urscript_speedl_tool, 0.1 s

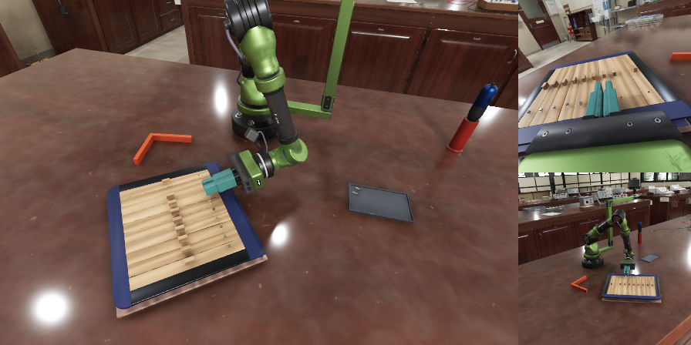R -106 454 465, -91 21 -36, -37 0 93, 6. Camera 508, 2 66 75, 100 -2 0

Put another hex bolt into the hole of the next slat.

speedl(in_tool([-0.005, 0.002, 0.004, 0.00, 0.00, 0.00]), a=5)
rq_move(255)
